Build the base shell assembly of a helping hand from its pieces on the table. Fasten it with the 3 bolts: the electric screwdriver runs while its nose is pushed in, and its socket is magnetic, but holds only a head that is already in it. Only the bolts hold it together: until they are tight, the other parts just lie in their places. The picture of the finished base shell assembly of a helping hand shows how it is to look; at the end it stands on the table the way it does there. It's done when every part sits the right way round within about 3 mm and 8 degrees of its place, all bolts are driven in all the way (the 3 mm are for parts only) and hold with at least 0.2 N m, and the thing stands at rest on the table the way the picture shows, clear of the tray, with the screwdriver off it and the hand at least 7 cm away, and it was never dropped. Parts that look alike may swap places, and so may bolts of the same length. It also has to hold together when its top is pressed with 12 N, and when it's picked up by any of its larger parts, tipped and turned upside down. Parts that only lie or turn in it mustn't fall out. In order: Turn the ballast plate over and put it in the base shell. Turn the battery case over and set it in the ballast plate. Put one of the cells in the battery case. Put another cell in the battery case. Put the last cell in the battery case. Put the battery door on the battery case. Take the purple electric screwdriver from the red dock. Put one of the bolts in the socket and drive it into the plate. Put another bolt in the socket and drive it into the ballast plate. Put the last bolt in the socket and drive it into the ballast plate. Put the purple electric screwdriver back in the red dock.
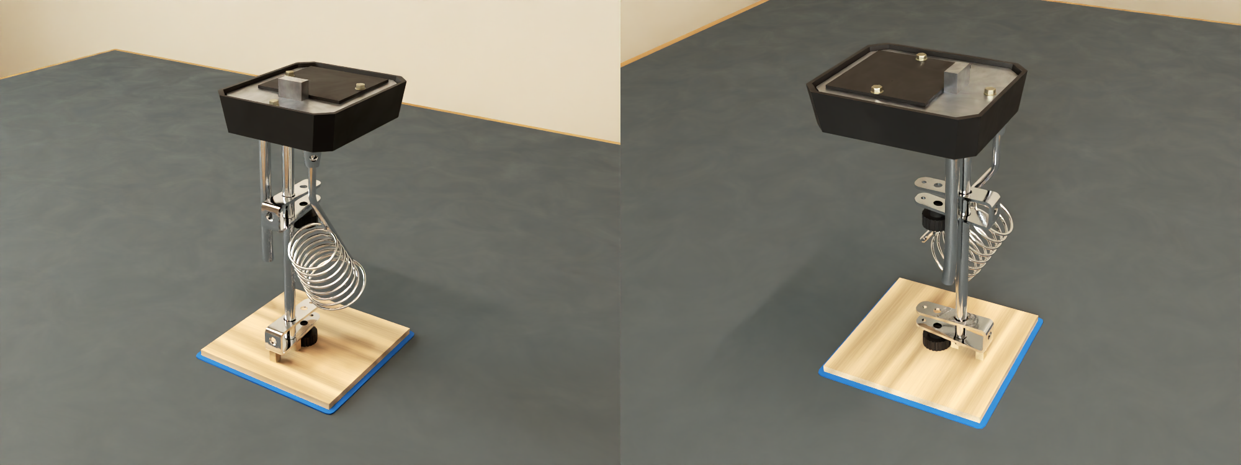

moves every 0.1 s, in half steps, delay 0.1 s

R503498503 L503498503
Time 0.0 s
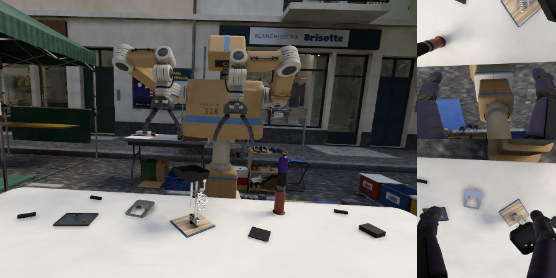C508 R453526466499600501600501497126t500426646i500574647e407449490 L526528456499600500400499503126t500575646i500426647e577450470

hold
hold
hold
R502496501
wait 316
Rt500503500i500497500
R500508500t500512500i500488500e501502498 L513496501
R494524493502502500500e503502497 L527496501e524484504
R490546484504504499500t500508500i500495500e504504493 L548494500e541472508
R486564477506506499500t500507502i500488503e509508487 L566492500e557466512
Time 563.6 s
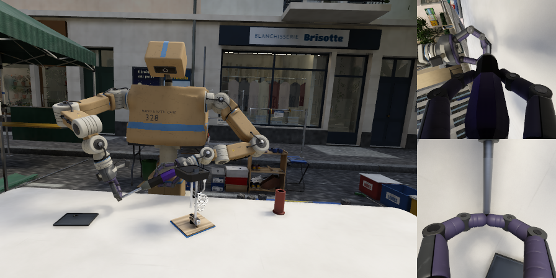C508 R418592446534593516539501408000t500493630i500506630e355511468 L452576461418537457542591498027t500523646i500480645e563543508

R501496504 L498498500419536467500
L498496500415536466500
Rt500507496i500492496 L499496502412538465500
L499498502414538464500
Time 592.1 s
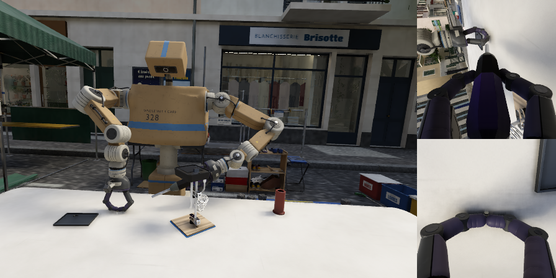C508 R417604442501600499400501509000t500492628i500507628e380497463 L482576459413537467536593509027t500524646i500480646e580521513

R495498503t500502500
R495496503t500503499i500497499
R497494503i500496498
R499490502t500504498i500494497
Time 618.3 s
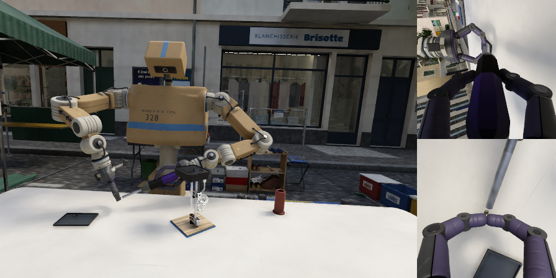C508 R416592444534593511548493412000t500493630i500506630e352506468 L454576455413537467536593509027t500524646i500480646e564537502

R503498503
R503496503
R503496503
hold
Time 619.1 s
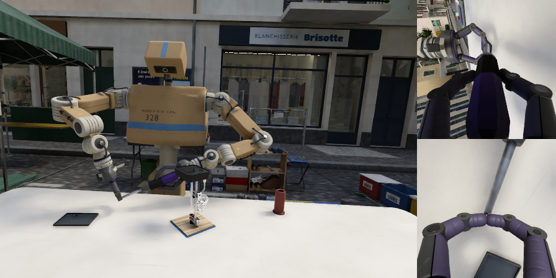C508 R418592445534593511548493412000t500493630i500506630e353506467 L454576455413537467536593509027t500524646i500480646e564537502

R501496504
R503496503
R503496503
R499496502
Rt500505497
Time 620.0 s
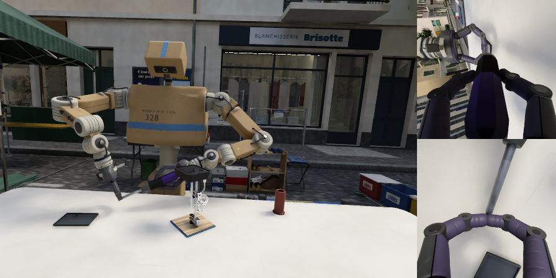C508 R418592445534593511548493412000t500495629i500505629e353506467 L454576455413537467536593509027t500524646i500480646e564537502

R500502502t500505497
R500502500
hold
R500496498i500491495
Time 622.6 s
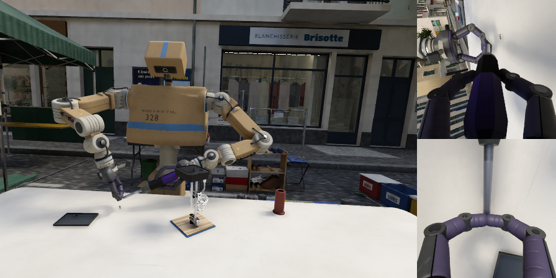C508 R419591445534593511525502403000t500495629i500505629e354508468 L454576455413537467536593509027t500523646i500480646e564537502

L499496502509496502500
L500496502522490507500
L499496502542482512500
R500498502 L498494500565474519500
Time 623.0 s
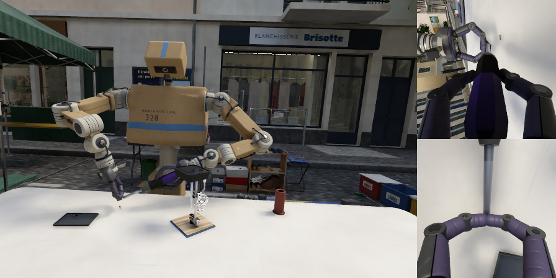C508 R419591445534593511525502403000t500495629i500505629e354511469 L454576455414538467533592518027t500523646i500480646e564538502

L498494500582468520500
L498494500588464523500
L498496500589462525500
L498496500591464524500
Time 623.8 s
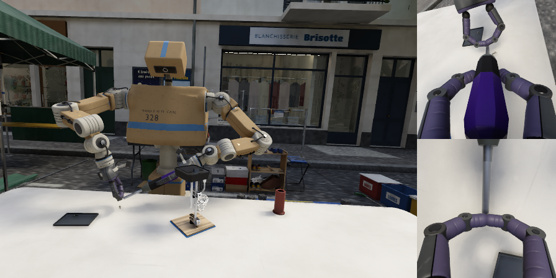C508 R419591445534593511525502403000t500495629i500505629e354511469 L454574455414546477480511597027t500523646i500480646e562537499

L500496502531486509500
R500496502 L499496502512494505500
hold
L500494500500500500500
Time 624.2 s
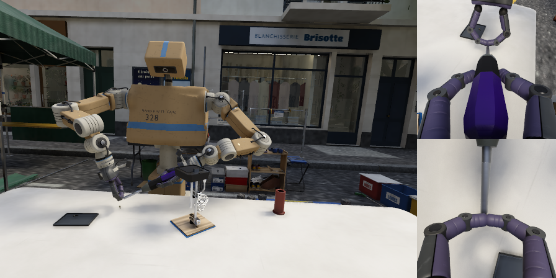C508 R419591445534593511525502403000t500495629i500505629e354511468 L454574455413545479469484594027t500523645i500480646e562538499

R501498504
hold
hold
hold
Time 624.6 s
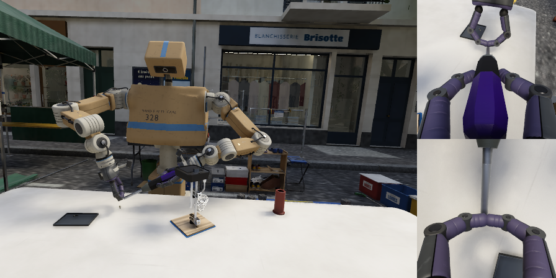C508 R420591446534593511525502403000t500495629i500505629e354511468 L454574454413545479469484594027t500523645i500479646e562538499

Rt500504497i500493496
Rt500497500i500501499
R497498503t500491501i500508501
R496498501t500490501i500510501
hold
R499496502t500497500
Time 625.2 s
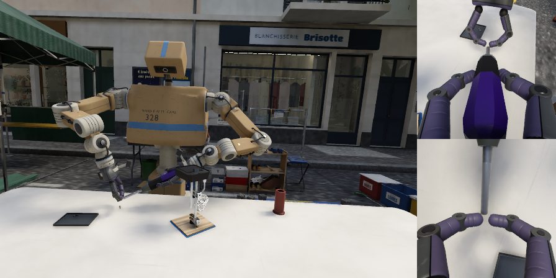C508 R419591445534593511525502403009t500486630i500512630e354511469 L454574454413545479469484594027t500523645i500479646e562538499

hold
hold
hold
hold
hold
hold
hold
hold
hold
hold
hold
hold
hold
hold
hold
hold
hold
hold
Li500536481
hold
hold
hold
hold
hold
hold
hold
hold
hold
hold
hold
hold
hold
hold
hold
hold
hold
hold
hold
hold
hold
hold
hold
hold
hold
hold
hold
hold
hold
hold
hold
hold
hold
hold
hold
Lt500474489
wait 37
Li500536480
hold
hold
hold
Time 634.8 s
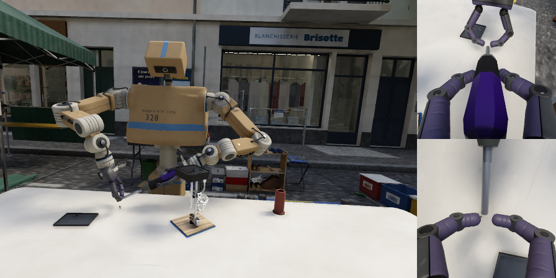C508 R419591445534593511525502403014t500484630i500515630e354511469 L454574454413545479469484594027t500523645i500479646e562538499

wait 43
R499494502 L501496504
R492484500 L503494503
R487474497 L507492504
R483466498496492501500 L514488507496502499500
R481464499492482502500t500501500i500499500e491466496 L520488507491504498500
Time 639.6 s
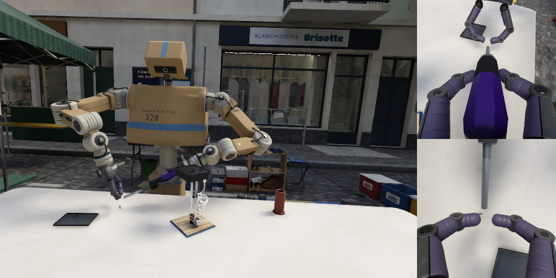C508 R418589445534593511525502403014t500484630i500515630e353510469 L455574455413545479469484594027t500523645i500479646e562537499

R485474500488470503500t500503499i500496498 L525490508481508497500
R492490500484460504500t500506497i500492496 L525492510467512494500
R499504502483450506500t500507496i500490494 L527496510454514491500
R501512506482442509500t500506497i500492496 L529498509445518487500
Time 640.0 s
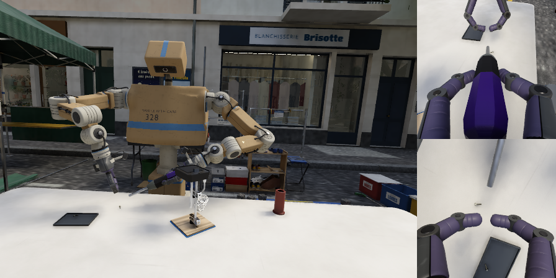C508 R415584444530595509545494411007t500487629i500511629e351504468 L460572456414545477474499597027t500523645i500480646e567534502

R503516505482442509500t500497503i500504504 L529500509443520486500
R503516505484442508500 L525500508440518484500
R503516505484442508500t500496503 L525500508440518482500
R501516506485440508500e532486490 L527500510440518482500t500474489i500536480e519484518
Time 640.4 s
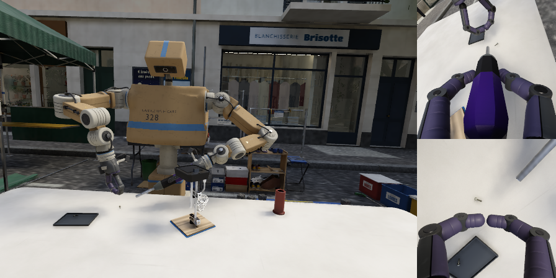C508 R415588445520598508579488440004t500488629i500509629e357503466 L466573458415543470490542590027t500523645i500480646e572532509

R501514506488440509500 L527498510442518482500
R501514506488440511500i500501500 L527498510441518480500
R503516505488440511500 L525500510441518478500t500474489
R501516506490442511500 L524500512441516478500
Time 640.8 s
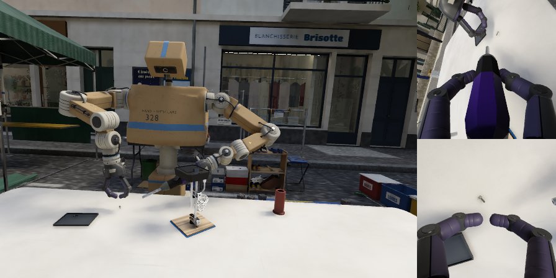C508 R415592445510599505598491483008t500487630i500512631e364500464 L473574459416540463509577563027t500524646i500480646e576528513

R501514506492446510500 L523500511445516479500
R501512504494452508500 L520498507452514481500
R501508504498464507500 L516498504465508484500
R499504502499478504500 L509498504477504489500
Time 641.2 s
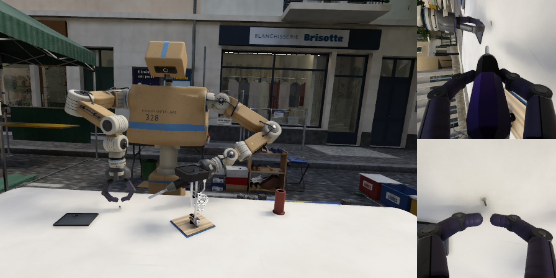C508 R416596445501600502596499527009t500487630i500513631e372500463 L479576460418537456530593523027t500524646i500480645e579526519

R499500502499490502500 L503496503
L499496504498502499500
hold
Li500535481
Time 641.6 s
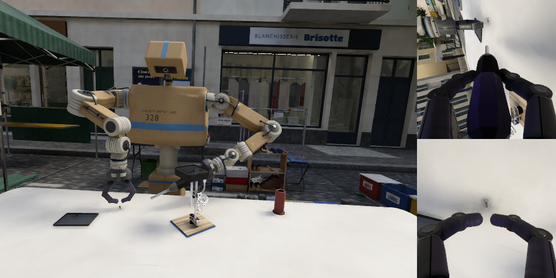C508 R416596445499600501594500534009t500487630i500513631e373499463 L480576461419537455533593515027t500524646i500480645e579525519

hold
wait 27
R497500503500498500500
R498506507500494500500
R496512509498492499500
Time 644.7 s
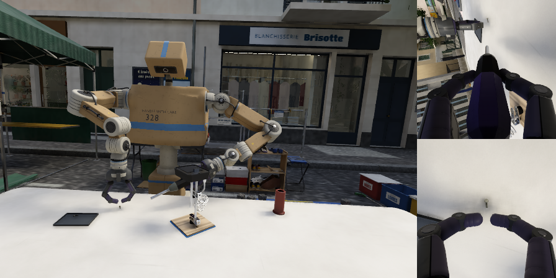C508 R416597446499600501594500535009t500487630i500513631e373499463 L480576461419537455533593515027t500524646i500480645e579525519

R496516509498490499500
R496516509500490500500
R498514507500494500500
R499508504
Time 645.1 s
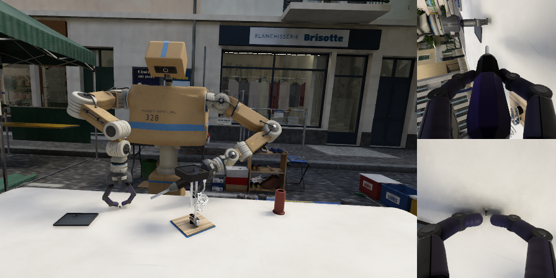C508 R416601447499600501591500541009t500487630i500513631e373502463 L480576461419537455533593515027t500524646i500480645e579525519

hold
hold
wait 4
R497498503500498500500
hold
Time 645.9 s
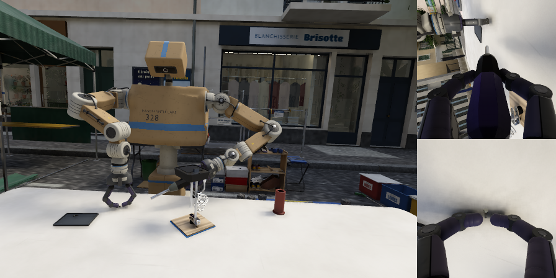C508 R416602447499600501591500542009t500487630i500513631e373502463 L480576461419537455533593515027t500524646i500480645e579525519

R496498501
R496500501
hold
R499502502
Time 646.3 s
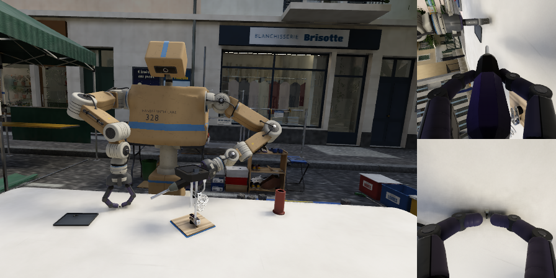C508 R415602447499600501591500542009t500487630i500513631e373503463 L480576461419537455533593515027t500524646i500480645e579525519

R499502502
R499502502
R499502502
R499502502
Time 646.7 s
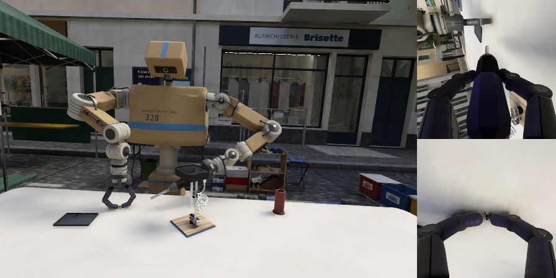C508 R415603447499600501591500542009t500487630i500513631e373503463 L480576461419537455533593515027t500524646i500480645e579525519

R499502502
R499498502
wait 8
R499500502
R499502502t500501500i500499500
R499504502t500503499i500496498
Rt500504498i500494497
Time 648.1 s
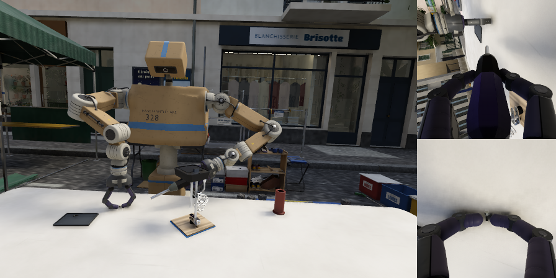C508 R415603447499600501591500542008t500487630i500512630e373504464 L480576461419537455533593515027t500524646i500480645e579525519

R499504502
hold
Rt500502500 Li500535482
Ri500498500
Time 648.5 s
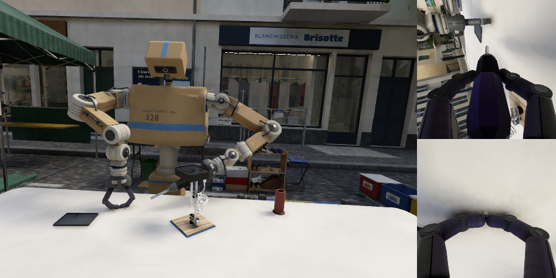C508 R415604447499600501591501542000t500491627i500507628e373504464 L480576461419537455533593515027t500524646i500480645e579525519

hold
Rt500501501
Rt500502501
Ri500498500
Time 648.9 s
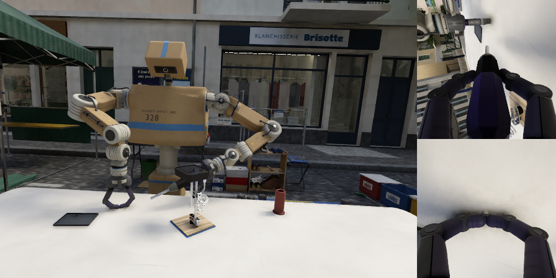C508 R415604447499600501591501542000t500491628i500506628e373504464 L480576461419537455533593515027t500524646i500480645e579525519

Rt500503500i500496499
Rt500503499i500495498
Rt500504498i500494497
Rt500505498i500493496
R501500504
R501498504t500506498i500492496
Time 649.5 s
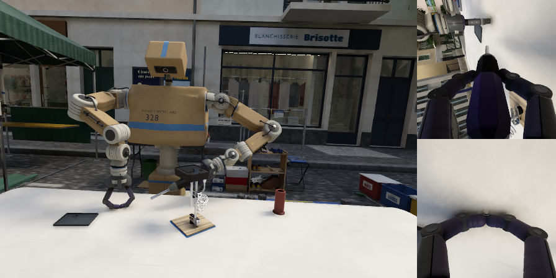C508 R415604447499600501591501542000t500492628i500506628e373504464 L480576461419537455533593515027t500524646i500480645e579525519

R499496504
R499494502t500506497
R499492502
R499490502i500491495
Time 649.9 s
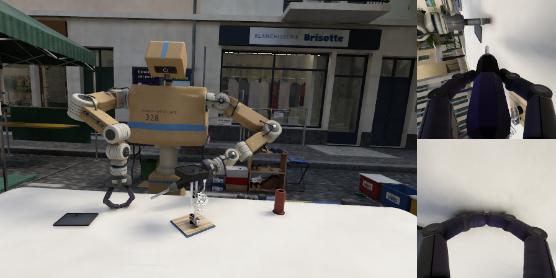C508 R415603447499600501591500542000t500493629i500506629e373503464 L480576461418537455533593515027t500524646i500480645e579525519

R499484502
R499480502i500491494
R499480502
hold
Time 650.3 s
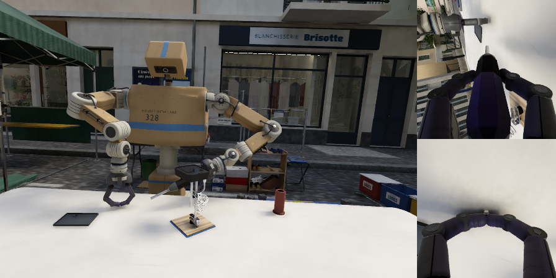C508 R415600447499600501590500543000t500493629i500506629e372502463 L480576461419537455533593515027t500524646i500480645e579525519

hold
hold
hold
hold
hold
hold
hold
hold
hold
hold
hold
hold
hold
hold
hold
hold
Rt500505497
hold
hold
hold
hold
hold
hold
hold
hold
hold
hold
hold
hold
Lt500473488
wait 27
R497496503 L497496505
R496490501498502500500 L491496515
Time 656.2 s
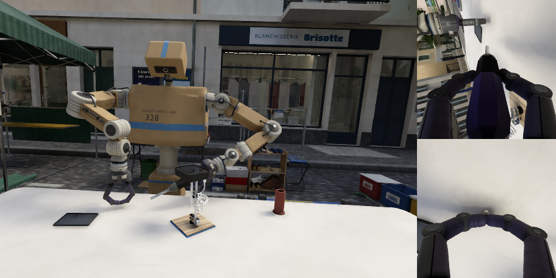C508 R415599447499600501591500542000t500493629i500506629e372501463 L480576461419537455533593515027t500524646i500480645e579525519

R498482499498508500500 L484496527
R495478497500518500500 L474494544
R492480494500528500500 L465494558
R487484491500536500500i500491493 L459494564
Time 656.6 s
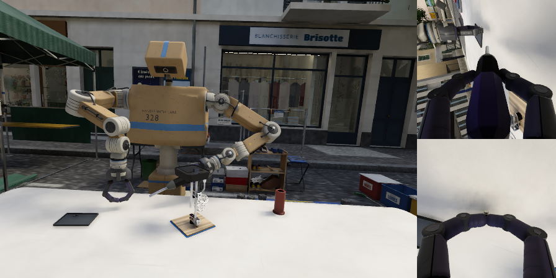C508 R415596447499600500594501533000t500493629i500506629e371500463 L476576468419537455533593516027t500524646i500480645e579527521

R487488489500542500500 L453494559
R484490487500548500500 L450496538
R484490487500550500500 L448496507
R486492487500548500500 L449494472
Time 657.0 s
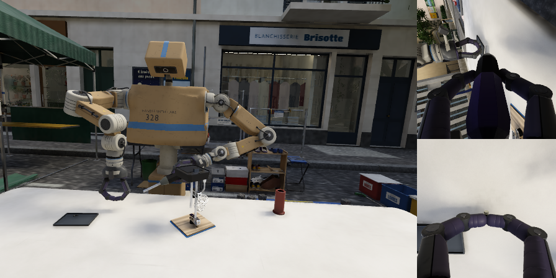C508 R412594444499600501600501501000t500493629i500506629e369500463 L466576477419537455533593516027t500524646i500480645e575534525

R486492487500548500500 L452494448
R486492487500548500500e498494500 L456496441
R484490487500548500500e500484498 L461496446
R487490489500546500500e500484498 L473496459
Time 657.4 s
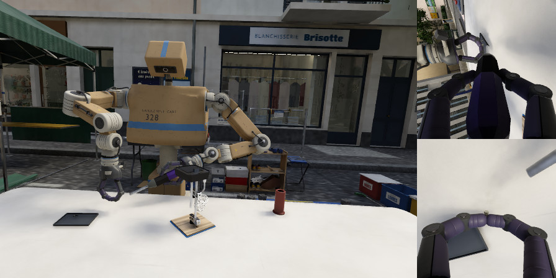C508 R409592441499600501594501465000t500493629i500506629e368500463 L455575466418537455533593515027t500524646i500480645e566542517

R487492489500548500500e500486498 L483496473
R487490489500548500500 L491494488
R490490492501544498500t500504498
R496494499506532490500 Li500534482
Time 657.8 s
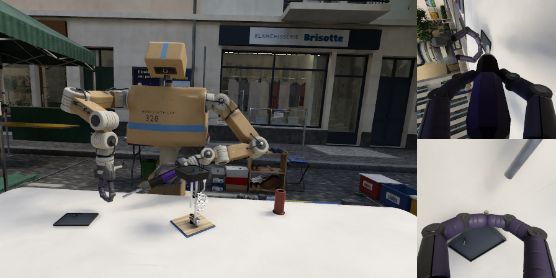C508 R407591438500600502575501434000t500493629i500506629e367497463 L452575461419537455533593516027t500524646i500480645e562545512

R501496504508522483500
R507496511511514477500
R512496515513506472500
R515496517511502470500
